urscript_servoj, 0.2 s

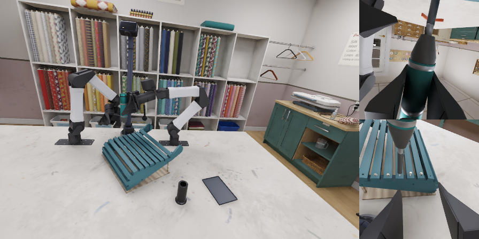R joints 127 6 129 83 148 -71, 88 -62 143, 88 26 -41, 42 -82 39, 62. L joints 86 -40 137 9 110 3, 136 -10 232, 40 -88 -25, 91 40 4, 37. Camera 990 135 556, -91 18 -37, 15 98 11
servoj([2.2230, 0.1104, 2.2590, 1.4537, 2.5909, -1.2469]) # right
rq_move(43) # right
servoj([1.5049, -0.7042, 2.3915, 0.1549, 1.9187, 0.0524]) # left
rq_move(128) # left

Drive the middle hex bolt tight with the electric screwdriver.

rq_move(45) # right
rq_move(162) # left
